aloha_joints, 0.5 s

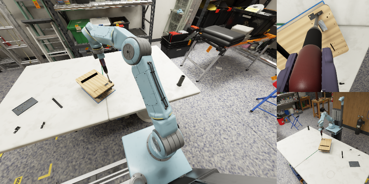R joints -5 42 32 61 -54 105 -105, 624 199 283, -6 -4 -100, -97 -24 7, 34. Torso joints 452. Base. Camera 11 158 673, 59 -21 -78, -34 -94 0
[-0.080, 0.738, 0.558, 1.057, -0.942, 1.830, -1.824, 0.47, 0.452, 0.000, 0.000, 0.000]

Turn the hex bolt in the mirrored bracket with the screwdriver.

[-0.173, 0.755, 0.416, 0.981, -0.848, 1.866, -0.955, 0.35, 0.452, 0.000, 0.000, 0.000]
